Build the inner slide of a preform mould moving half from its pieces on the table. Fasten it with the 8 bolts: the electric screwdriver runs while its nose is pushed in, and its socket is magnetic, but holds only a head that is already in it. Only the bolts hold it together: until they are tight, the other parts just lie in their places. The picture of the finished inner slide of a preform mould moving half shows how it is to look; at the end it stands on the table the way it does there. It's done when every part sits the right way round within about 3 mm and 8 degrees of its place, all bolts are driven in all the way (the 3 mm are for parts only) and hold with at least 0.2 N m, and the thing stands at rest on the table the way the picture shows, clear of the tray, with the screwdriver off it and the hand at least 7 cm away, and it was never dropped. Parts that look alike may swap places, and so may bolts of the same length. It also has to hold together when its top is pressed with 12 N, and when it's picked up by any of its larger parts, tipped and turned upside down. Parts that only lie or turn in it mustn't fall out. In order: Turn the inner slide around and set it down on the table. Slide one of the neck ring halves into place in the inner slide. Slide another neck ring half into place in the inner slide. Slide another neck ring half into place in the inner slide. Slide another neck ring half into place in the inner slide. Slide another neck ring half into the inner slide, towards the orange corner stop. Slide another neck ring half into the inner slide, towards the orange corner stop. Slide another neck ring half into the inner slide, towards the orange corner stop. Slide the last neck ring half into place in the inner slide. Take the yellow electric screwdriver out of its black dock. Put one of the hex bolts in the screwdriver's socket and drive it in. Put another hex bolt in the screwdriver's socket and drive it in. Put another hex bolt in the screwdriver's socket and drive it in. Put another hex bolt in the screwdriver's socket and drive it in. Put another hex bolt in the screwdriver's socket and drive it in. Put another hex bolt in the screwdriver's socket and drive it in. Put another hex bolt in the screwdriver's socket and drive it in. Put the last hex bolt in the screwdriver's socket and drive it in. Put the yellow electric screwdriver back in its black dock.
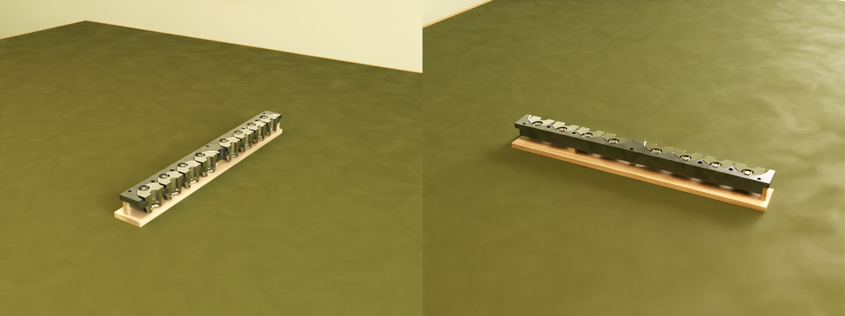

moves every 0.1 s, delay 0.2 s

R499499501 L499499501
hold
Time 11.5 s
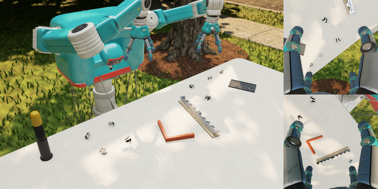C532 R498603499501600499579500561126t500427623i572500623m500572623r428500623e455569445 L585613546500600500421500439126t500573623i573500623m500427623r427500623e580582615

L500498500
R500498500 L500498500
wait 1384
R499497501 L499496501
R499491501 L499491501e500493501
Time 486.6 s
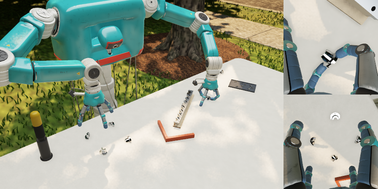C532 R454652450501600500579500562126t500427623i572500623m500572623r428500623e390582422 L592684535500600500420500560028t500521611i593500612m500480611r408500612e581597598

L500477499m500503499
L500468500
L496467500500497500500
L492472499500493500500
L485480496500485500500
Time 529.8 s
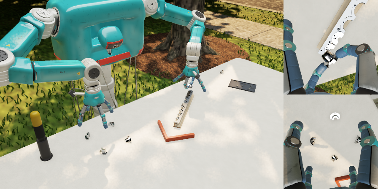C532 R454652450501600500579500562126t500427623i572500623m500572623r428500623e390582422 L562667535500600500445500416028t500521611i588500615m500480611r408500613e579600605

L469499467500491500500
L473500471500492500500
L477501475499494500500
L483505480499495500500
L492512486
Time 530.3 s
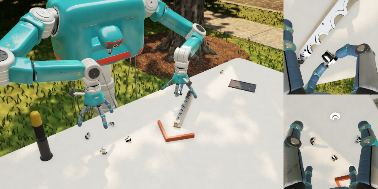C532 R454652450501600500579500562126t500427623i572500623m500572623r428500623e390582422 L546668518500600500459500409028t500521611i588500615m500480611r408500613e575612585

L499517490500498500500
L503518494
L504516497
L504511500
L502506500
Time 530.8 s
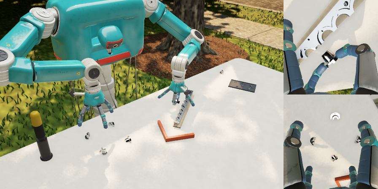C532 R454652450501600500579500562126t500427623i572500623m500572623r428500623e390582422 L545677513500600500462500407028t500521611i588500615m500480611r408500613e572617580

L501502500
hold
Lm500503498
L499498501
hold
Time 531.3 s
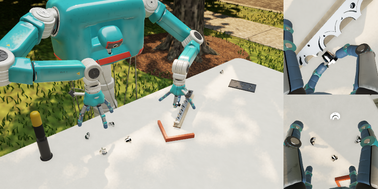C532 R454652450501600500579500562126t500427623i572500623m500572623r428500623e390582422 L546679512500600500462500408028t500521611i588500615m500480611r408500613e572617580

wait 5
Lm500503499
hold
hold
hold
hold
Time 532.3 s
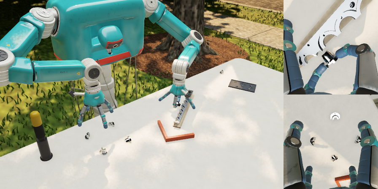C532 R454652450501600500579500562126t500427623i572500623m500572623r428500623e390582422 L546679512500600500462500408028t500521611i588500615m500480611r408500613e571617580

L501500500
L503502500
L504502500
L503498500
L502494499
L501492499
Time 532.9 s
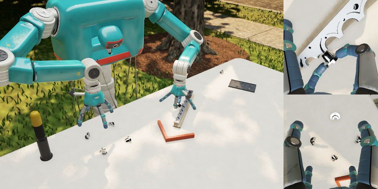C532 R454652450501600500579500562126t500427623i572500623m500572623r428500623e390582422 L547680512500600500462500408028t500521611i588500615m500480611r408500613e572617580

L502492500
L502493500
L503493499
L503493498
L504494498
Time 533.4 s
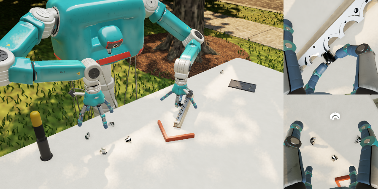C532 R454652450501600500579500562126t500427623i572500623m500572623r428500623e390582422 L548677512500600500462500408028t500521611i588500615m500480611r408500613e573616580

L505496498
L505497498
L505499498
L504500499
hold
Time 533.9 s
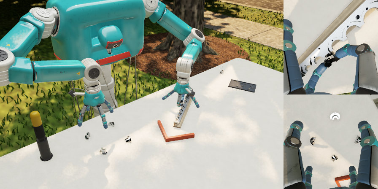C532 R454652450501600500579500562126t500427623i572500623m500572623r428500623e390582422 L551676510500600500462500408028t500521611i588500615m500480611r408500613e573615580

L497498502
L492498504
L490501505
L491504504
L494505503
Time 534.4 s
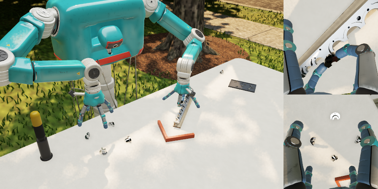C532 R454652450501600500579500562126t500427623i572500623m500572623r428500623e390582422 L550676511500600500462500408027t500521611i588500615m500480611r408500613e573615580

L497504501
L499503500
hold
L500499501
hold
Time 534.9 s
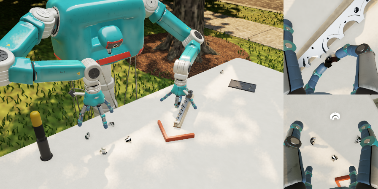C532 R454652450501600500579500562126t500427623i572500623m500572623r428500623e390582422 L548679512500600500462500408027t500521611i588500615m500480611r408500613e572617580

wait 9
L498500501
L497501501
L498502501
L500501500
L501500500
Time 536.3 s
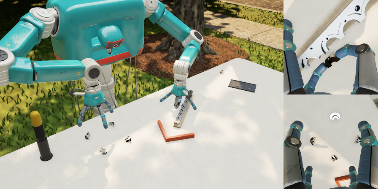C532 R454652450501600500579500562126t500427623i572500623m500572623r428500623e390582422 L547680512500600500462500408027t500521611i588500615m500480611r408500613e572617580

L501499499
L502499499
Lt500499500
hold
hold
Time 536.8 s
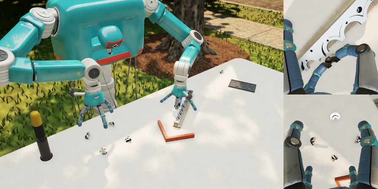C532 R454652450501600500579500562126t500427623i572500623m500572623r428500623e390582422 L548681512500600500462500408027t500521611i588500615m500480611r408500613e571617580

hold
hold
hold
hold
Lt500498499
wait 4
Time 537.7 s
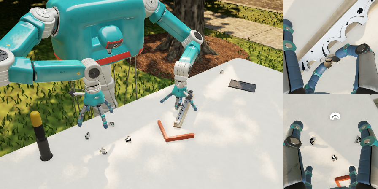C532 R454652450501600500579500562126t500427623i572500623m500572623r428500623e390582422 L548681512500600500462500408027t500521611i588500615m500481611r408500613e572617580

L500499500t500499500m500502499
Lt500499500m500501500
Lt500501500m500499500
Lt500503500m500497500
Lt500504500m500496500
hold
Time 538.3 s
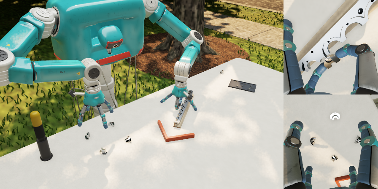C532 R454652450501600500579500562126t500427623i572500623m500572623r428500623e390582422 L548681512500600500462500408029t500522611i588500615m500480611r408500613e571617580

Lt500501500i502500499r499500499
Li505500496m500498500r497500498
L499497501i506500495r496500497
L498495502
L497494502i506500494r497500497
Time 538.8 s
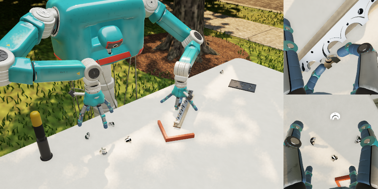C532 R454652450501600500579500562126t500427623i572500623m500572623r428500623e390582422 L548681512500600500462500408036t500525611i591500613m500476611r407500611e571617580

L497495501
L498496501
Li506500495r497500497
Li503500497
Li503500497
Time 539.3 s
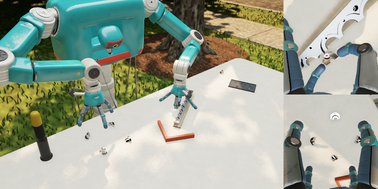C532 R454652450501600500579500562126t500427623i572500623m500572623r428500623e390582422 L547680512500600499462499408036t500525611i593500611m500475611r407500611e572617580

Li502500498
Li503500497
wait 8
Lt500499500i503500498m500501500r497500497
L500498500500501500500i503500497
L500498499
Li501500499
hold
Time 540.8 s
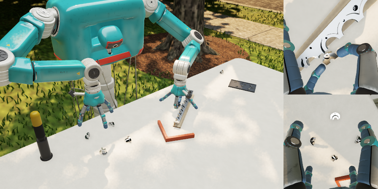C532 R454652450501600500579500562126t500427623i572500623m500572623r428500623e390582422 L547680512500600500461500408034t500524611i596500609m500476611r407500611e572617580

Lt500496500m500504500
Lt500495500m500505500
hold
Lt500496500m500505500
Lt500500499m500502499r497500497
Lt500499498i496500503m500504497r499500499
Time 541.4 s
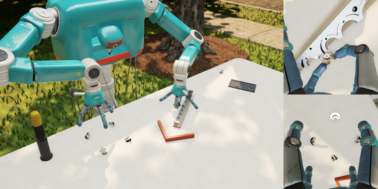C532 R454652450501600500579500562126t500427623i572500623m500572623r428500623e390582422 L547679512500600500461500408027t500520612i596500609m500479612r407500611e572617580

Li495500504r501500501
Lt500497499i495500504m500505498r502500502
Li495500504r502500502
Li495500504
Li495500504r502500501
Li494500504
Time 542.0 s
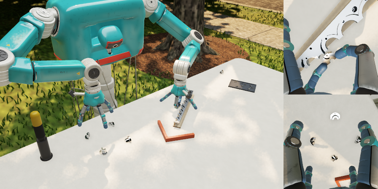C532 R454652450501600500579500562126t500427623i572500623m500572623r428500623e390582422 L547679512500600500461500408026t500520611i590500613m500480611r410500614e572617580

Li496500502
L500495501t500495498i497500502m500508496r499500499
L500490501t500495497i496500502m500509495r499500499
L502489504t500494496i494500503m500509495r499500500
L504491509i495500503
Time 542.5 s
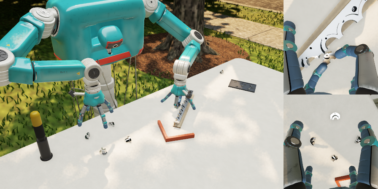C532 R454652450501600500579500562126t500427623i572500623m500572623r428500623e390582422 L547678512500600500461500408026t500520611i584500617m500481611r415500617e572616580

L506494517i495500503r499500499
L509497523i496500502m500510495
L510498524i497500501r502500501
L509497521r504500502
L507498516i499500500
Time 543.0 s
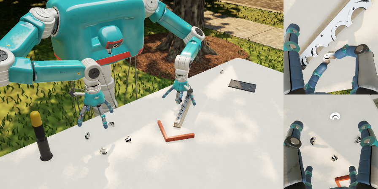C532 R454652450501600500579500562126t500427623i572500623m500572623r428500623e390582422 L551676520500600500461500408026t500519611i577500621m500480611r415500618e575613589

L505498510r504500502
L502498506r504500502
L500498502r504500502
Lr504500502
hold
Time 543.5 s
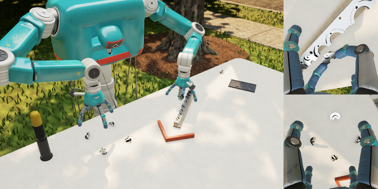C532 R454652450501600500579500562126t500427623i572500623m500572623r428500623e390582422 L554676526500600500461500408026t500519611i575500622m500480611r421500620e576610594

Lr503500501
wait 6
Lt500494497
Lm500510494
hold
L501498500500499500500
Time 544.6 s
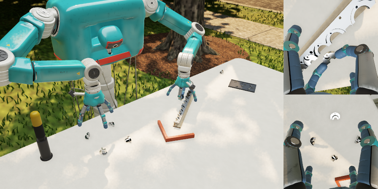C532 R454652450501600500579500562126t500427623i572500623m500572623r428500623e390582422 L554676526500600500461500408025t500520611i575500622m500481611r425500622e576610594

L503498500t500494496
L505498499
L506498498
L505499498
L505499499
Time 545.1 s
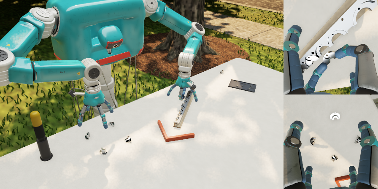C532 R454652450501600500579500562126t500427623i572500623m500572623r428500623e390582422 L555676525500600500462500408025t500520612i575500622m500481611r425500622e576610594

L505498499
L505498498
L504499498
L503499499
hold
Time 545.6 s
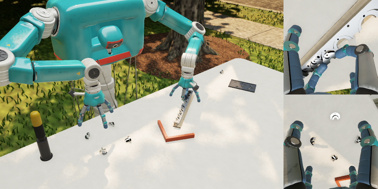C532 R454652450501600500579500562126t500427623i572500623m500572623r428500623e390582422 L558676524500600500462500407025t500520612i575500622m500481611r425500622e576609593

L501499500
L500500500
hold
L500500501
L500500501
